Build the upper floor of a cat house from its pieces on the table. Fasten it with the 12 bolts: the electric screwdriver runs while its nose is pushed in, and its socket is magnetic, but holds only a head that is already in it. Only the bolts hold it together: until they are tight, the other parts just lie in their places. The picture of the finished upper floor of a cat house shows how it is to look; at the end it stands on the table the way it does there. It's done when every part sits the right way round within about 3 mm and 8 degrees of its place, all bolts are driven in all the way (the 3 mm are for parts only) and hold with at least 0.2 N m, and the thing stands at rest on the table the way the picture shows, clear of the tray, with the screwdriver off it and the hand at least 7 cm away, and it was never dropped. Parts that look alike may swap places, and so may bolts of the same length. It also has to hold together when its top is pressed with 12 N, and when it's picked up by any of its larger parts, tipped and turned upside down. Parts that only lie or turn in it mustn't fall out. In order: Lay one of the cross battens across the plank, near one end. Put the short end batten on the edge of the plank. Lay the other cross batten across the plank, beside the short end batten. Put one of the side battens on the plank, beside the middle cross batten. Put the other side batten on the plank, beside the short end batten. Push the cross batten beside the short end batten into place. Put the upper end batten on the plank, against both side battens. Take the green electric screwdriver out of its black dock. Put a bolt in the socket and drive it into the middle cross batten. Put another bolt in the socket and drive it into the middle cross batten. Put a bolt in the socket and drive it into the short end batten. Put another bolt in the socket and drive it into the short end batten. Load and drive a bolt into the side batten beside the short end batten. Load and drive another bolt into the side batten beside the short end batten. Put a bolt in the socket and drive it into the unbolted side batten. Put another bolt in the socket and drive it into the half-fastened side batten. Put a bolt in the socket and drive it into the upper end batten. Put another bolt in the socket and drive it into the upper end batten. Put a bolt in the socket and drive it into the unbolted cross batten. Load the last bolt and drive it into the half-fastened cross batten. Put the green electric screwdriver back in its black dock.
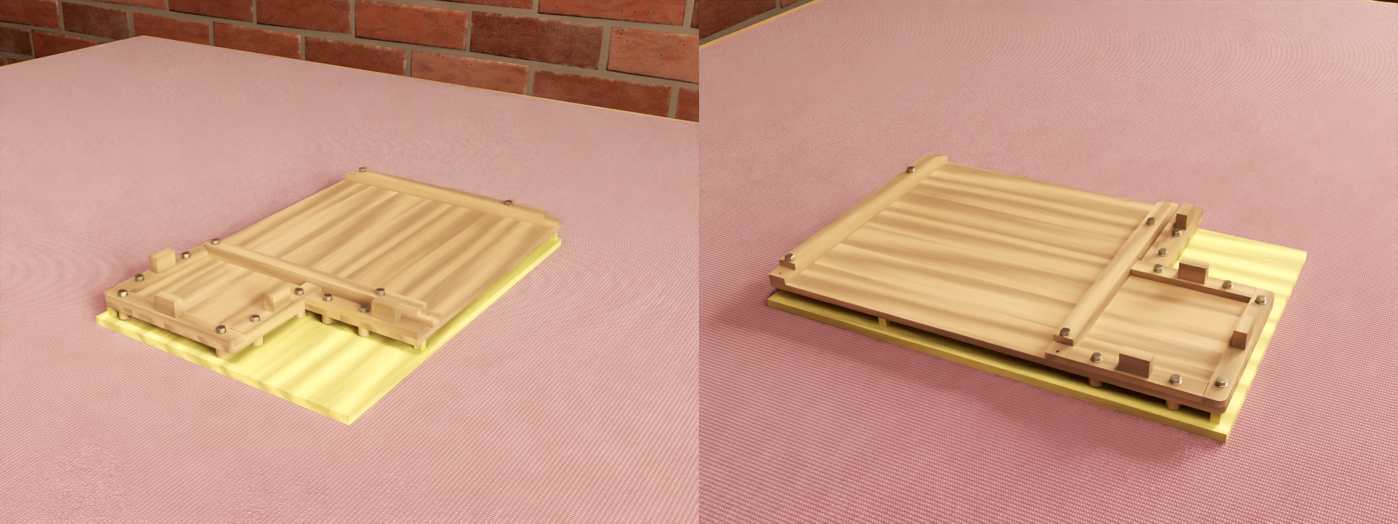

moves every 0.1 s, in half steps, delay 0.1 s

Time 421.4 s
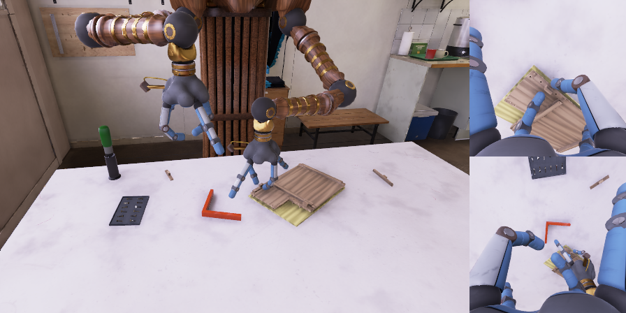C528 R468584436500600500576500566026t500478662i646500658m500523662r354500657e386519501 L526645469502600497432504574025t500523679i644500659m500478679r356500659e609577533

Lr498500498
Li501500499r496500496
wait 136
Rt500498502m500501502
Rt500485511m500515511
Rt500463518m500537518
Rt500438516m500570516
Rt500437506m500569505
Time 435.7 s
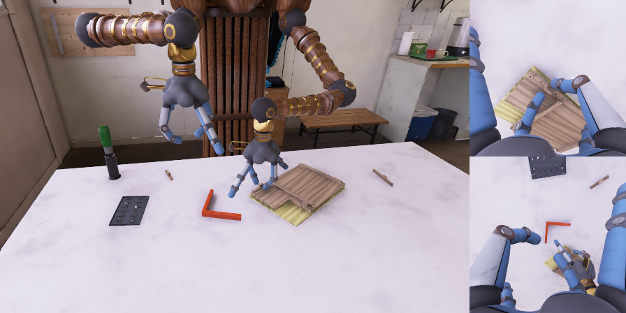C528 R468584436500600500576500566059t500460674i646500658m500538674r354500657e386519501 L526645469502600497432504574025t500523679i646500657m500477679r357500660e609577533

Rt500456498m500549497
Rt500475496
hold
hold
Rt500498499
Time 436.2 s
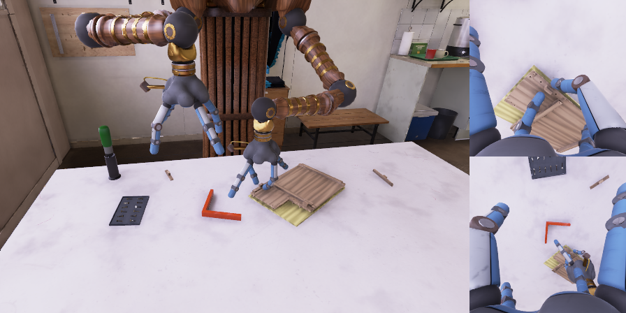C528 R468584436500600500576500566196t500391679i646500658m500609679r354500657e386519501 L526645469502600497432504574025t500523679i646500657m500477679r357500660e609577533

Rt500501500
Rt500501500
hold
R500498504t500503500m500498500 L502496504
R497506510t500509500m500492500 L502490504
R492514521500502500500t500512500m500489500 L502482502
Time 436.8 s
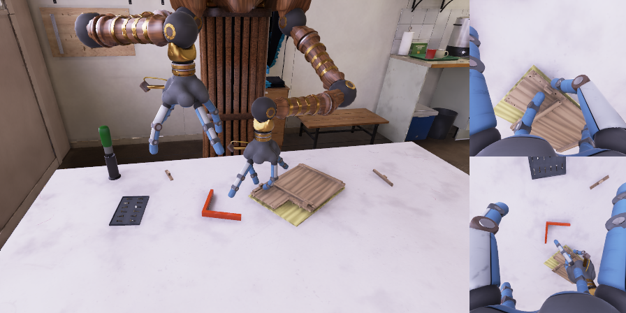C528 R468584436500600500576500566196t500393679i646500658m500608679r354500657e386519501 L526645469502600497432504574025t500523679i646500657m500477679r357500660e609577533

R484528534500504500500t500510500m500490500 L502470502
R477542545500506500500t500507500m500490500 L500462502
R472552555500508500500t500505500m500490500 L500468502
R469554562500510500500t500505500m500490500 L500478502
R465556566500510500500t500506500m500490500 L502488502
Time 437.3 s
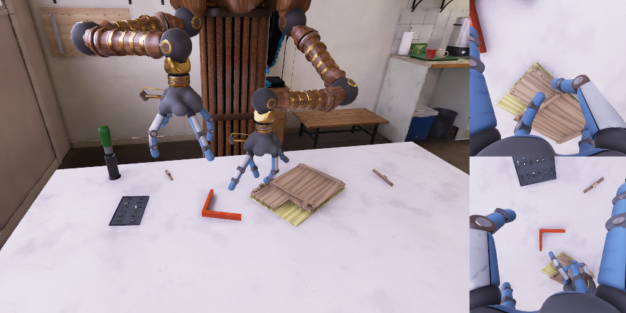C528 R461596447500600500579500561163t500407679i646500658m500590679r354500657e378526507 L526637469502600497432504574025t500523679i646500657m500477679r357500660e609575531

R461556569500508500500t500507500m500490500e455536547
R461560569502510500500t500508500m500490500 Le499492494
R465564566502510500500t500508500m500490500
R467560564502508500500t500507500m500489500
R467556564500508500500t500507500m500489500
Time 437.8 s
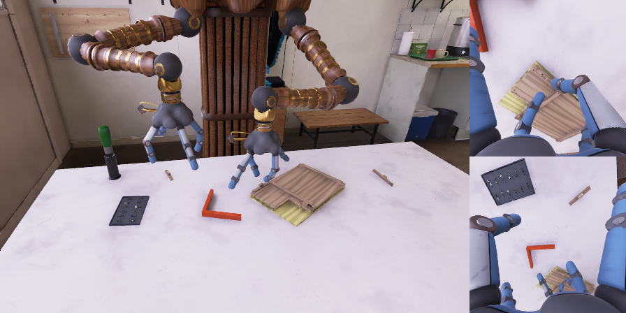C528 R452611464500600500584500554139t500418679i646500658m500577679r354500657e365537522 L526636469502600497432504574025t500523679i646500657m500477679r357500660e610574531

R466556560500508502500t500508500m500489500
R466560558502508502500t500508500m500488500e475528549
R464566558t500508500m500488500
R462570561500502500500t500511500m500487500
R464566556t500512499m500487499
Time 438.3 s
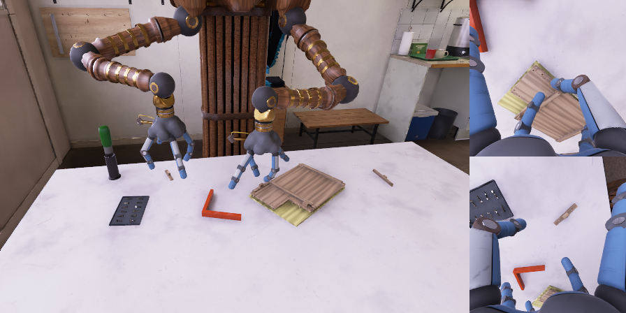C528 R441631482500600501588500548107t500431679i646500658m500557680r354500657e356546538 L526637469502600497432503574025t500523679i646500657m500477679r357500660e610573531

R471554546t500512499m500487499
R481538530t500512500m500487500
R492522519t500511500m500488500
R497508510t500511500m500488500
Rt500512500m500487500
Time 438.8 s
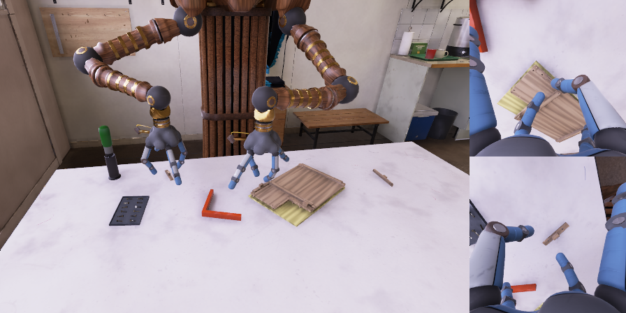C528 R435643491500600500588499548068t500451679i646500658m500538679r354500658e352552550 L526637469502600497432504574025t500523679i646500657m500477679r357500660e610573531

Rt500511500m500487499
Rt500511500m500494499
Rt500512500m500494499
Rt500512500m500497500
Rt500503500m500499500
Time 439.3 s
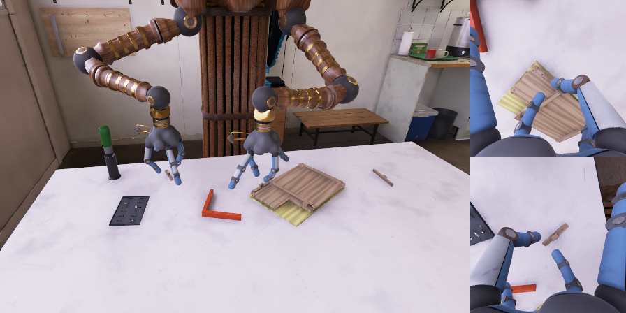C528 R434643491500600500588500548036t500470679i646500658m500525678r354500658e351552551 L526637469502600497432504574025t500523679i646500657m500477679r357500660e610573531

Rt500504497i498500501m500490496r502500502
Rt500509495i495500504m500482492r505500505
Rt500514493i492500507m500477488r509500508
Ri493500506m500484491r509500507
Rt500506497i494500504m500493495r508500506
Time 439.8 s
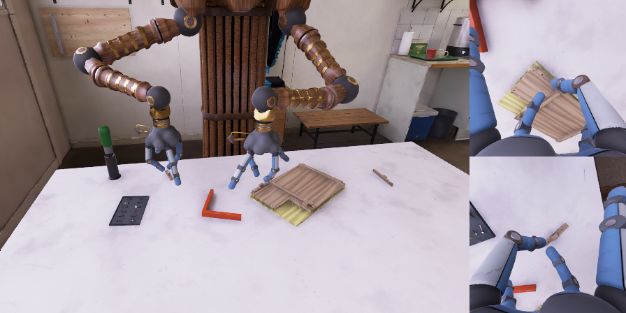C528 R434643491500600500588500548001t500484673i637500666m500505669r360500663e351552551 L526637469502600497432504574025t500523679i646500657m500477679r357500660e610573531

Rt500502500i495500504m500499500r508500506
Rt500501500i497500502m500502501r508500505
Rt500492506i514500489m500520511r491500493
Ri512500490r485500488
Rm500516508r488500491
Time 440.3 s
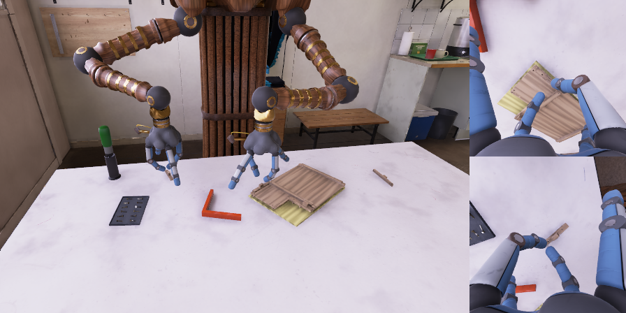C528 R434643491500600500588500548011t500482676i636500666m500512674r364500666e351552551 L526637469502600497432504574025t500523679i646500657m500477679r357500660e610573531

Ri507500494r494500494
hold
Ri504500497
Rt500499500
hold
